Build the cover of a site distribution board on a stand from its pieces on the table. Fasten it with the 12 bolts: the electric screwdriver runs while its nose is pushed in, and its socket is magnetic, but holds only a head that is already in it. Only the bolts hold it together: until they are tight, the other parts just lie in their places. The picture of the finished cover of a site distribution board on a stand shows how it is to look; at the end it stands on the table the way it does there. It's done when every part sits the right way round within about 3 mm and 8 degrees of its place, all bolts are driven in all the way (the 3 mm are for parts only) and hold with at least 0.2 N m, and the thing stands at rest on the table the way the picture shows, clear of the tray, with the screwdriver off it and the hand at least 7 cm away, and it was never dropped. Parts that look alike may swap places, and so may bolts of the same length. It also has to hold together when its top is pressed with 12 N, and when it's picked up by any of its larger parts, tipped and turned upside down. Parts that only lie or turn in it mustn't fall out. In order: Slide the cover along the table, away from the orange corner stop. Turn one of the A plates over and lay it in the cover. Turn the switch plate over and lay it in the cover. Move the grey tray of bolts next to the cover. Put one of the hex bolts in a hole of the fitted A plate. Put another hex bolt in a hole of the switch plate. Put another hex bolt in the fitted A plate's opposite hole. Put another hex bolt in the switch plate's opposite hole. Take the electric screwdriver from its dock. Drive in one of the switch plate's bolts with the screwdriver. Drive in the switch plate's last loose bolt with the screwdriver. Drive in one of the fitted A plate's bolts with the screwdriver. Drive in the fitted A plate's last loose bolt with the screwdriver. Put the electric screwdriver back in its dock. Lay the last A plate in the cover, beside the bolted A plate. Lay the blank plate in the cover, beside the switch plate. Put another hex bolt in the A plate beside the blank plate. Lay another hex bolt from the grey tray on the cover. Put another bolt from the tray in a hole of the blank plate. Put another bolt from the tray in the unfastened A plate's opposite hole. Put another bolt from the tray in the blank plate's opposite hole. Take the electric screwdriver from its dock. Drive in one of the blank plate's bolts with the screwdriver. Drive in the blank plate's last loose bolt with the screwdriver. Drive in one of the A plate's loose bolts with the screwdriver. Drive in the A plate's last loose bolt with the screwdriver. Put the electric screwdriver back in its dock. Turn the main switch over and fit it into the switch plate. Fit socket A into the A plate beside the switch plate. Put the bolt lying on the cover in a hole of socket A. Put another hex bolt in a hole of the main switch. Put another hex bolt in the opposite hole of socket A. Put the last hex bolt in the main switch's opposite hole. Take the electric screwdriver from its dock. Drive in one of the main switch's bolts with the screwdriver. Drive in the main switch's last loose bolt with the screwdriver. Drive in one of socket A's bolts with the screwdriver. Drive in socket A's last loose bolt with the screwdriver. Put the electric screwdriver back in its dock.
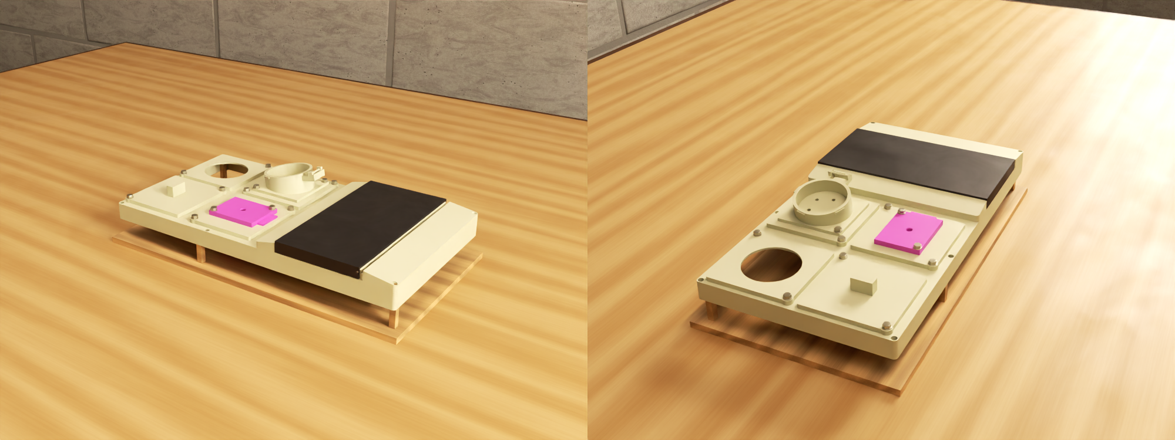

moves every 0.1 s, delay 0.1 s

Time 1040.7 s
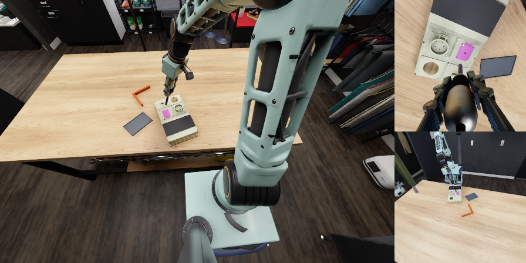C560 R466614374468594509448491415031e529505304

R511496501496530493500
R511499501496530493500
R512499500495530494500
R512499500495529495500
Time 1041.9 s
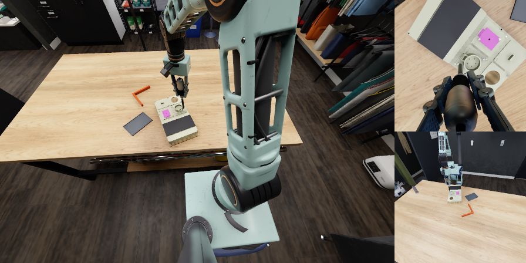C560 R481620376500600501404500527031e516507304

R501505499
hold
R500500500
hold
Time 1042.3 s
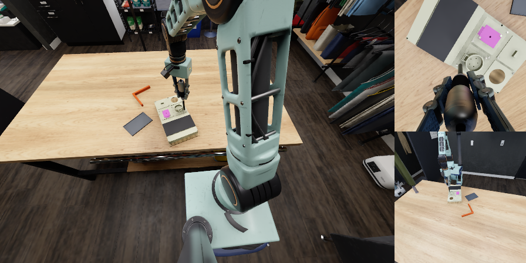C560 R482622375500600500405500533031e515508306

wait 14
R500500500
R500503501500501499500
R500505501
R499506500
R500507500
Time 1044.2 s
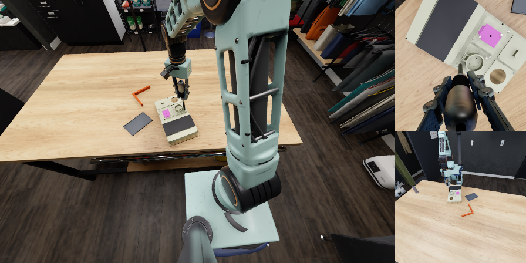C560 R482623376501600500406501533031e514508307

R501507499
hold
R500505500
hold
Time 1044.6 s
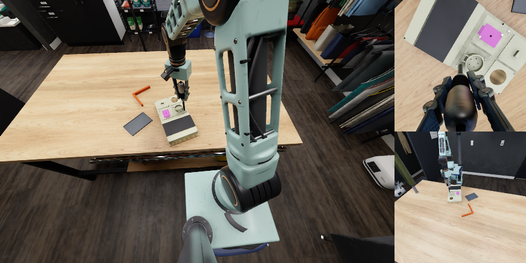C560 R482624376501600500406501533031e514509308

R500505500
hold
R500505499
R500506499
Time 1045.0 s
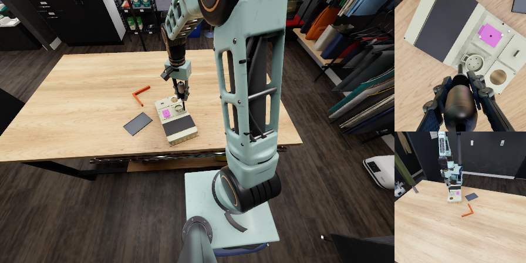C560 R481625376501600500406501533031e514509308

R500505499
R501505499
hold
R501505499
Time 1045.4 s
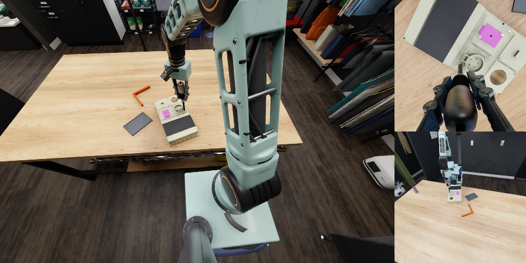C560 R481625376501600501406501533031e514509308

R501506500
hold
hold
R500505500
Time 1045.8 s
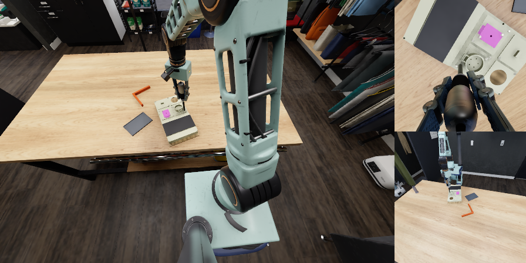C560 R482625376501600500406501533031e514509308

hold
R500505500
R500506499
hold
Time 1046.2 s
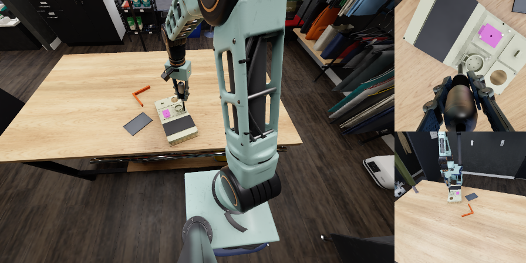C560 R481625376501600500406501533031e514509308

R501505499
hold
R501505500
hold
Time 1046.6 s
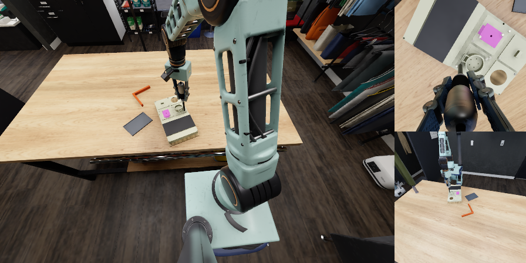C560 R482625376501600500406501533031e514509308

R500506500
hold
hold
hold
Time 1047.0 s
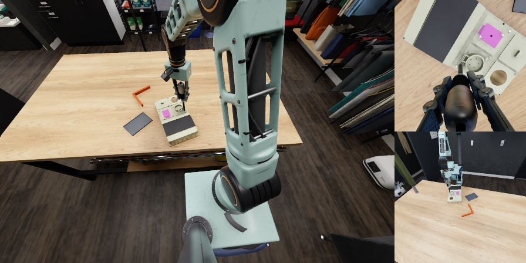C560 R481625376501600500406501533031e514509308

hold
hold
hold
R501505499
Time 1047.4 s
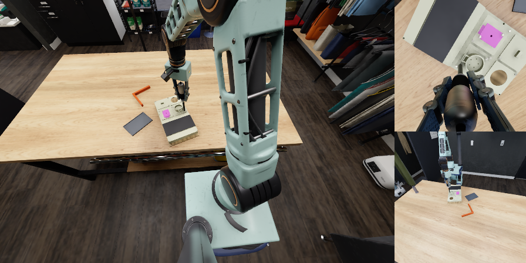C560 R481626376501600500406501533031e514509308

R501506499
hold
hold
hold
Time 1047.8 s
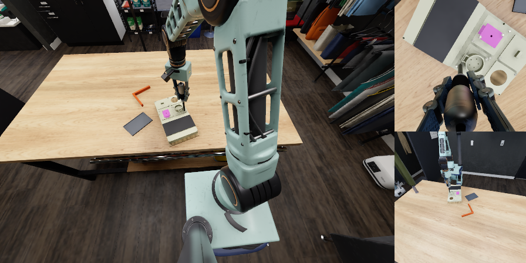C560 R482626376501600501406501533031e514509308

hold
hold
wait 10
Re493502499
hold
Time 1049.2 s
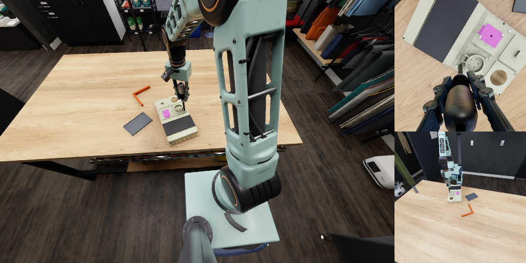C560 R482626376501600501406501533031e514509308

hold
R500504500
R501501500
R501499501498500500500
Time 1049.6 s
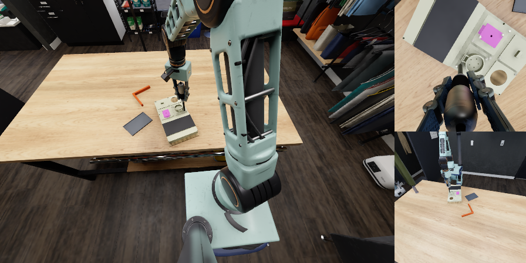C560 R482625376501600500406501533031e512509307

R503500505495500502500
R505503509491500504500
R506504512487500506500
R506504513486500506500
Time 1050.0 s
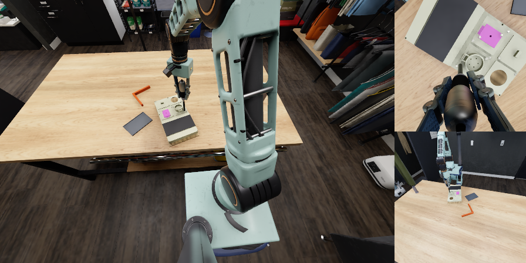C560 R483624378498600492406500533031e514512312

R506505513486500506500
R506506512487500507500
R506507512488500506500
R505506510489500505500
